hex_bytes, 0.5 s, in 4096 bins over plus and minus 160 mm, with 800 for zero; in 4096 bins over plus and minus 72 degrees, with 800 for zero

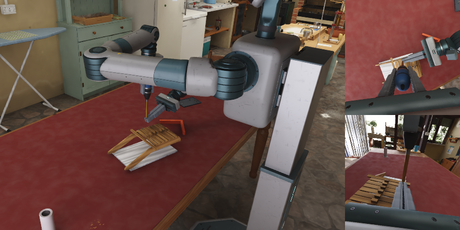R -76 704 1301, -65 36 -67, -72 1 70, 2. L -83 550 1295, -1 100 1, 86 0 52, 36. Camera 1594, 3 46 89, 100 -6 0

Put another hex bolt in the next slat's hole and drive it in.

7FE7FD7F28017EC807FFF7F07F78118087FF674FFB
